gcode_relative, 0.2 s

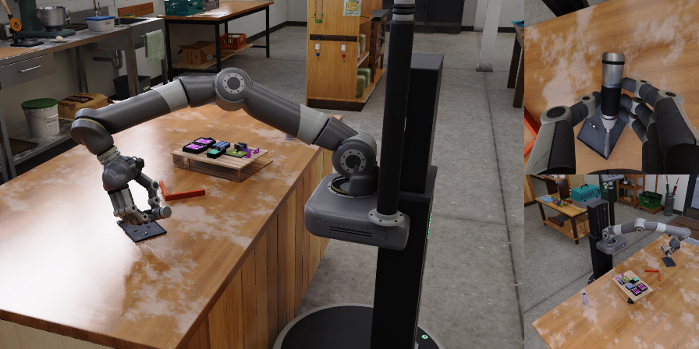R 572 288 80, -48 -10 -87, 16 97 -20, 28, tips 0 -28 176, 30 24 177, 0 23 178, -30 23 178. Base. Camera -206 1396 751, 34 -86 -39, -93 -36 -2

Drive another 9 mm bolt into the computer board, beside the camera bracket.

G91 G1 X2.4 Y-0.4 Z0.0 A1.0 B0.0 C-0.5 S13.0
